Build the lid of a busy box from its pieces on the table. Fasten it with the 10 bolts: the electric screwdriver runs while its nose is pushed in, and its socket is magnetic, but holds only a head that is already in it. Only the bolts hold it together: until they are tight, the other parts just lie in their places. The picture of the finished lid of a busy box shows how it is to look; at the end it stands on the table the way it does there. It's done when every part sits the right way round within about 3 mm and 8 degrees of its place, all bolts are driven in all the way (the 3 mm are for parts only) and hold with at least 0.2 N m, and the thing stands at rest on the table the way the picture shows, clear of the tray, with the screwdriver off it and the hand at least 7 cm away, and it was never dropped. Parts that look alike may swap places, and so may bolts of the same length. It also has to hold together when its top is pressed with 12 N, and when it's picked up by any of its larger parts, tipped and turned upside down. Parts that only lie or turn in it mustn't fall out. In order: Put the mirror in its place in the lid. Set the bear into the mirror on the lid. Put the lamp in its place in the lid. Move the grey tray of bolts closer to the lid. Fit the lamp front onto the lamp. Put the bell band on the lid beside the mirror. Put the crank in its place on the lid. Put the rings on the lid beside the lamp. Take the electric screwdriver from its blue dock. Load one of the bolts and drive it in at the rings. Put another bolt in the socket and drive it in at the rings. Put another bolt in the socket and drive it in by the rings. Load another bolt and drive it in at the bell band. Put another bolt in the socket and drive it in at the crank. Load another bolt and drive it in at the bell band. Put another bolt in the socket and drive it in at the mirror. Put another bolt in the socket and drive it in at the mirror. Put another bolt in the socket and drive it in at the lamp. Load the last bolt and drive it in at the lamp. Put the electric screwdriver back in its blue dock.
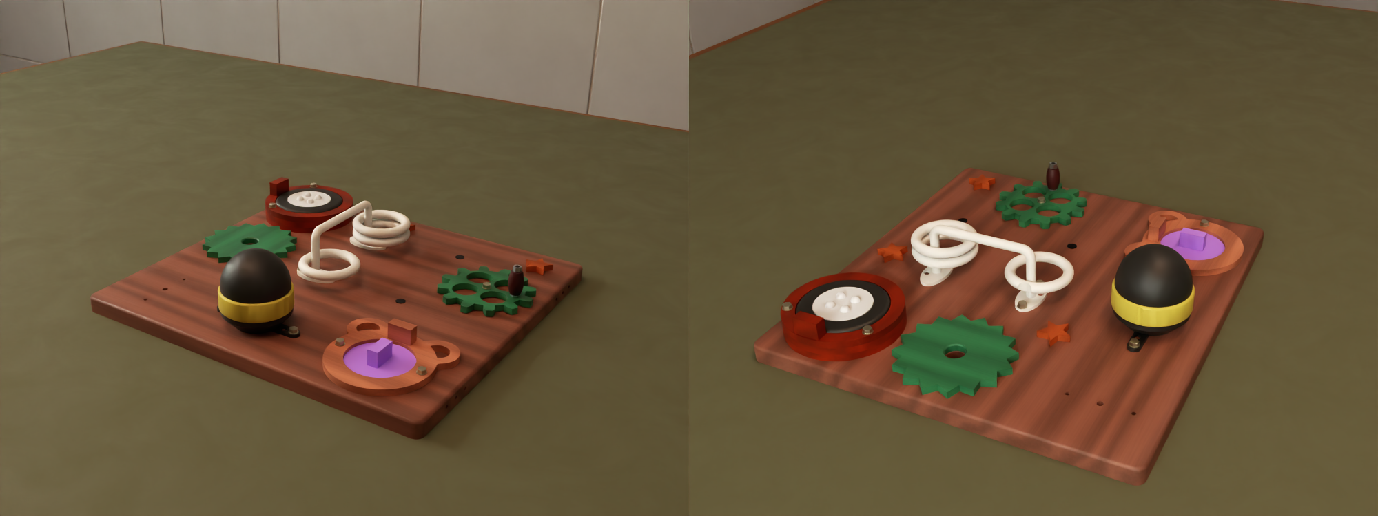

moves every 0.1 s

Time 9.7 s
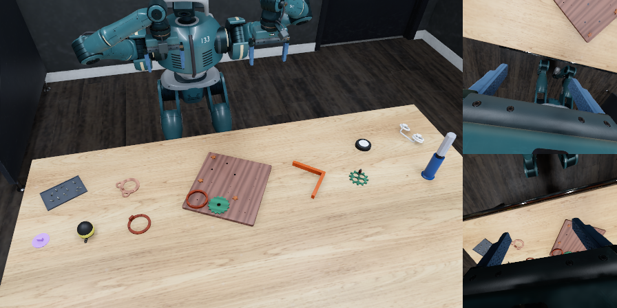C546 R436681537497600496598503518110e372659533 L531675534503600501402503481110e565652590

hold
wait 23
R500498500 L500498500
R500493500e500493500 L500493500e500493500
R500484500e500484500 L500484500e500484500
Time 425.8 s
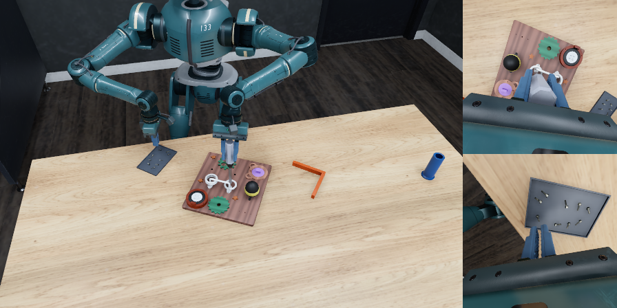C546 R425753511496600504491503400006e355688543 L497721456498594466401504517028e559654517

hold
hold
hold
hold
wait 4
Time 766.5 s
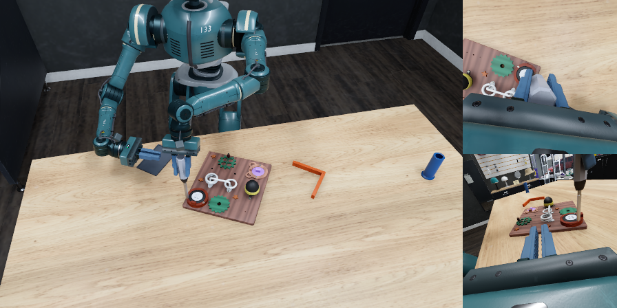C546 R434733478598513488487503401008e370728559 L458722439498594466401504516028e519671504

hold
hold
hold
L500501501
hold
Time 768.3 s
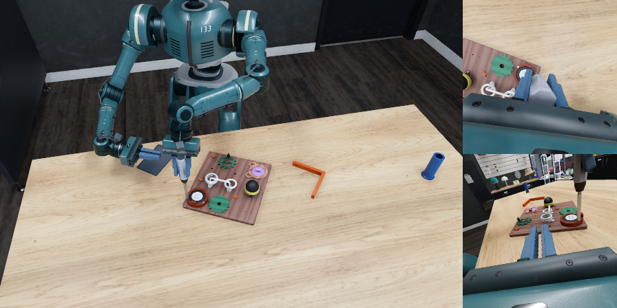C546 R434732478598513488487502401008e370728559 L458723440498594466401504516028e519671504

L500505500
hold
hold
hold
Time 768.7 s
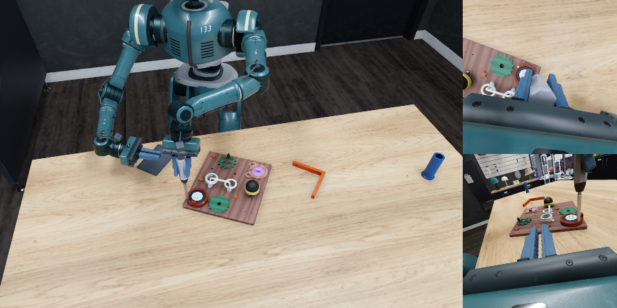C546 R434732478598513488487502401008e370728559 L458723440498594466401504516028e519671504

hold
L500505500
hold
hold
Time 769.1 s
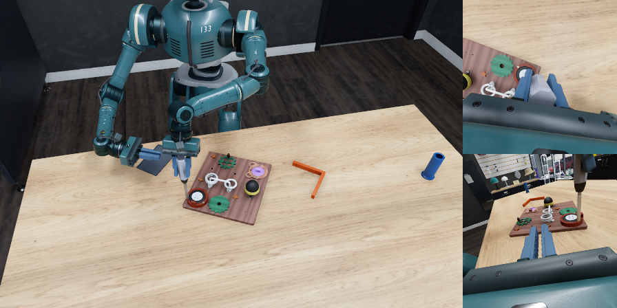C546 R434732478598513488487502401008e370728559 L458723440498594466401504516028e519671504

L500505500
hold
hold
L500505500
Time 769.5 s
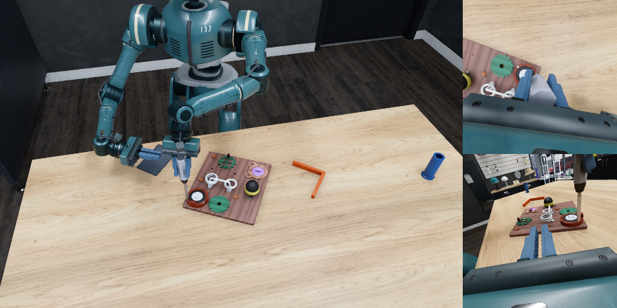C546 R434732478598513488487502401008e370728559 L458723440498594466401504516028e519671504

hold
L500505500
hold
hold
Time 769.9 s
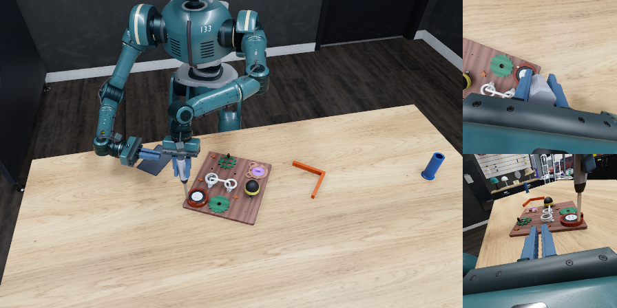C546 R434732478598513488487502401008e370728559 L458724439498594466401504516028e519671504

hold
L500505500
L500505499
hold
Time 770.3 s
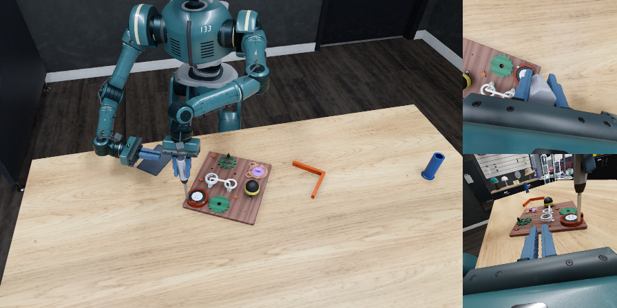C546 R434732478598513488487502401008e370728559 L458724439498594466401503516028e519672504

L500505500
hold
hold
L501505500
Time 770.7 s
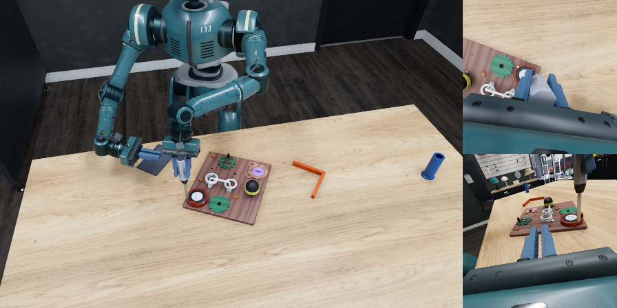C546 R434732478598513488487502401008e370728559 L458724439498594466401504516028e519672504

hold
hold
L500505500
hold
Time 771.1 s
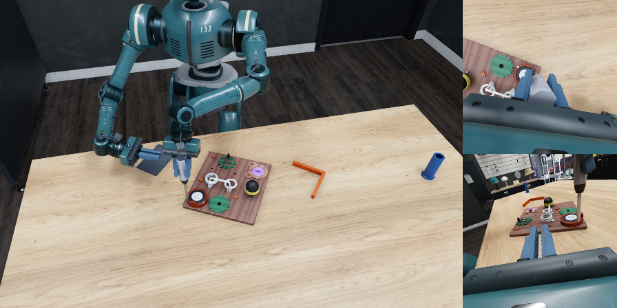C546 R434732478598513488487502401008e370728559 L458724439498594466401503516028e520672504

hold
hold
hold
hold
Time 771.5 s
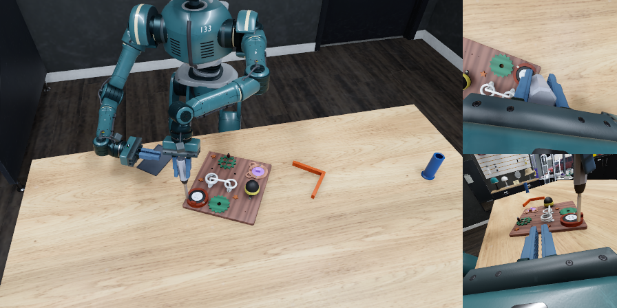C546 R434732478598513488487502401008e370728559 L458724439498594466401503516028e519672504

hold
hold
hold
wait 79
R499501499501500500510 L500500500
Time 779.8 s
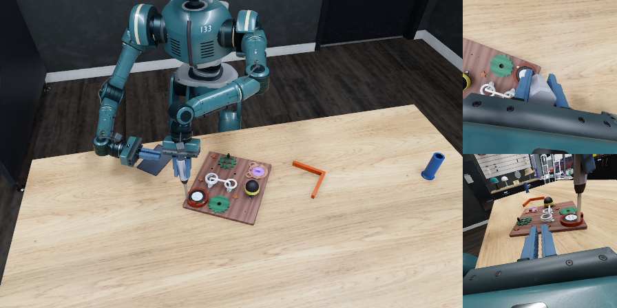C546 R434732478598513488487502401008e370728559 L458724439498594466401503516028e520672504

R496502498502500503500 L500480500
R491502497503500507500 L499460499
R482502495505501514500 L500452499
R475504493508501521500 L500465502
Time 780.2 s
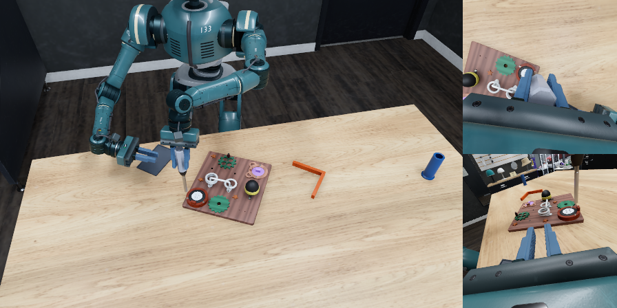C546 R430734476596525488486506401018e366724558 L458711439498594467401503516028e518665504

R468506490510502527500 L501482500
R463506488511503530500 L500493500
R460505488511504530500
R459504488511504531500
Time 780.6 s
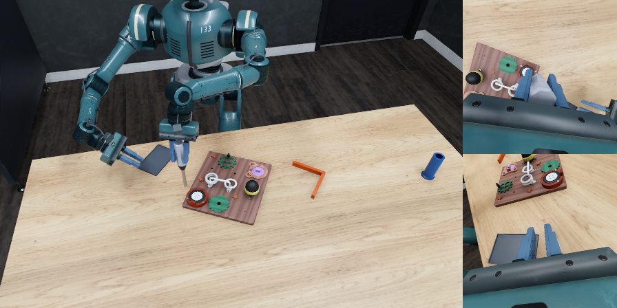C546 R416737471577563492478514404018e358710551 L458706439498594467401503516028e518663504

R458503489510505532500
R459502489509506531500
R458502489508507531500
R457501489507507532500
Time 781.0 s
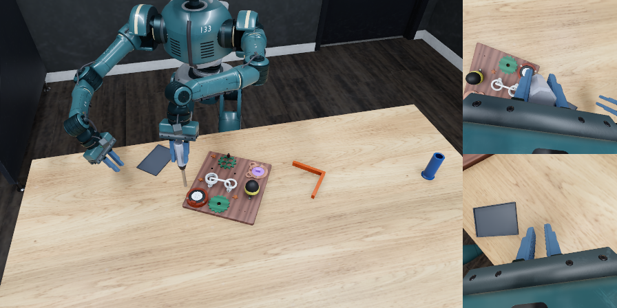C546 R400740466545589497465515408018e359696542 L458706439498594466401503516028e518663504

R460500490506506529500
R466499491505505525500
R477499494504503518500
R487498497502502511500
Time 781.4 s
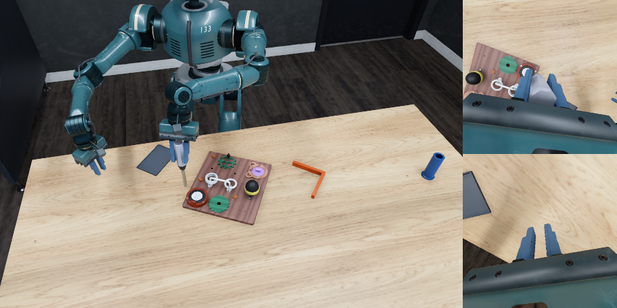C546 R383741461503600504452505413018e364688536 L458706439498594467401503516028e518663504

R495499499500501505500
R499500500500500502500
R500501500
hold
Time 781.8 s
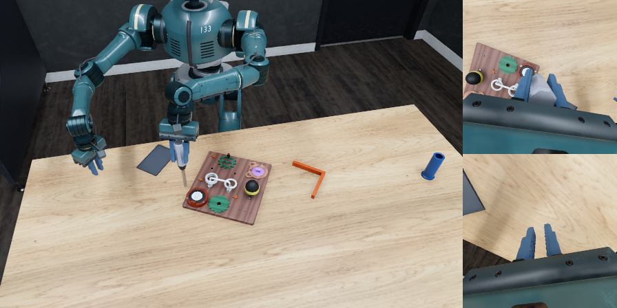C546 R382741461498600505451503413018e365687535 L458706439498594467401503516028e518663504

hold
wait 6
B499503501
B497508502
B495513503
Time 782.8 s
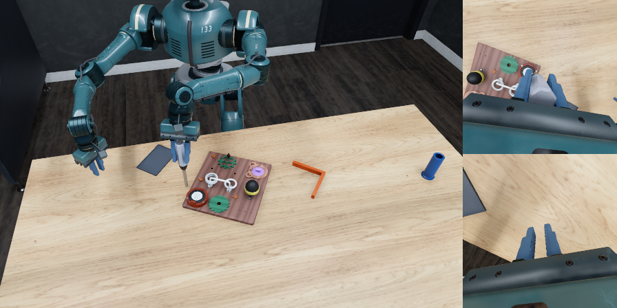C546 R383741461499600505451503413018e366687535 L459706440498594467401504516028e520663505

B493518504
B492523505
B490526506
B489529507
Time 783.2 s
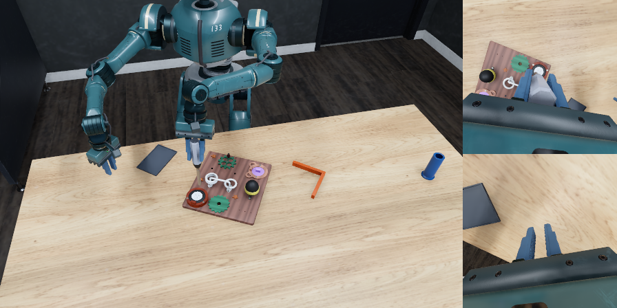C546 R396741462499600505452503412018e377687536 L472706442498594467401503514028e531663508

B488532508
B487535509
B486536509
B486537509
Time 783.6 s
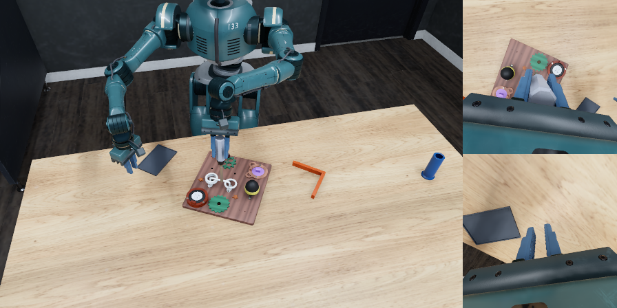C546 R415741463498600505455503411018e395687537 L492706445499594467401503512028e549663513

B486536508
B487535508
B487533508
B488531508
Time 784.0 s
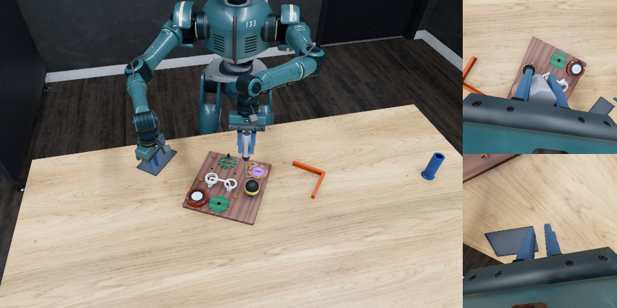C546 R435741466498600504457503410018e412687539 L512706450500594466400503509028e568663519

B489529507
B491525506
B492521505
B494517504
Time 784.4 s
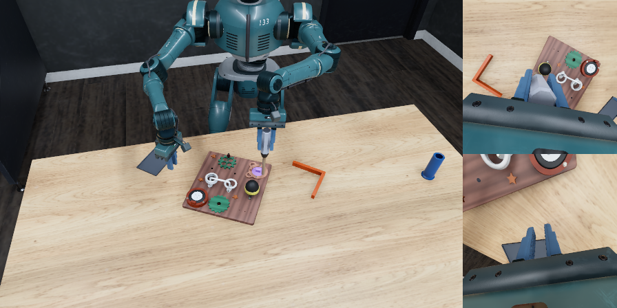C546 R449741468498600504459503409018e426687540 L527706453501594466400503507028e581663523

B496512503
B497507502
hold
B499504501
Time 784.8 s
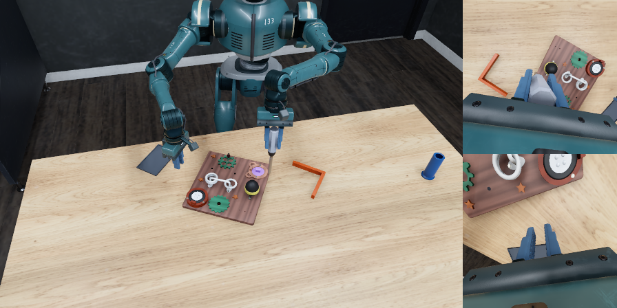C546 R454741468498600504459503409018e430687541 L532706454501594466400503507028e585663525

B498508502
B497514503
B495519504
B494523506
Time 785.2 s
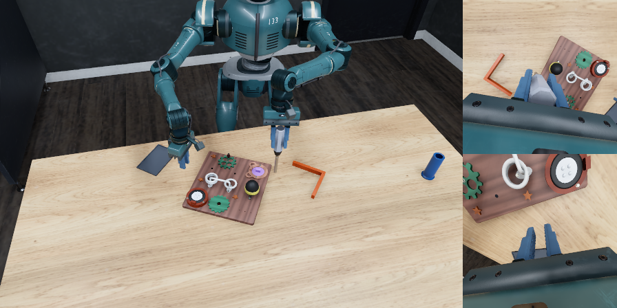C546 R460741469498600504460503408018e436687541 L539706455501594467400503506028e592663526

B492527507
B491530507
B491533508
B491535508
